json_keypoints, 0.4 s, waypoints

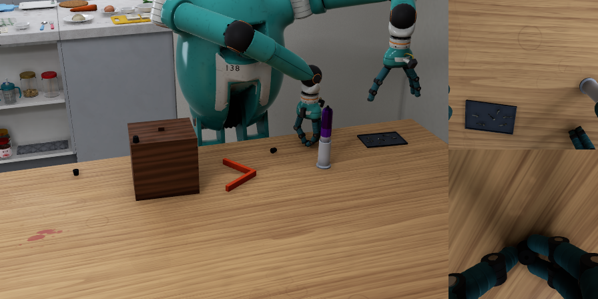R 272 185 780, 0 0 -100, 82 58 0, 7, tips 0 -12 146, 12 12 147, -12 11 147. L 491 361 1012, 0 1 -100, 0 -100 -1, 126, tips 0 75 145, 12 -74 147, -12 -74 147. Base. Camera 1937 -558 1650, -86 23 -45, 26 96 -1
{"right": {"points": [272.4, 184.8, 899.5, 261.4, 177.7, 779.5, 283.1, 193.0, 779.5], "thumb": [0.0, -12.3, 145.6], "index": [11.5, 11.8, 146.9], "middle": [-11.5, 11.0, 146.7]}, "left": {"points": [490.4, 360.4, 1132.1, 490.5, 288.1, 1011.6, 490.7, 434.2, 1012.6], "thumb": [0.0, 75.1, 145.4], "index": [11.5, -74.1, 146.5], "middle": [-11.5, -74.1, 146.5]}, "base": [0.0, 0.0, 0.000]}

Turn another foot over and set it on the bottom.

{"right": {"points": [290.2, 76.6, 987.6, 281.1, 71.1, 867.7, 298.2, 81.5, 867.6], "thumb": [0.0, -7.2, 144.0], "index": [11.5, 6.9, 144.8], "middle": [-11.5, 7.2, 145.4]}, "left": {"points": [490.1, 360.5, 1132.2, 490.8, 288.1, 1011.8, 490.4, 434.2, 1012.5]}}
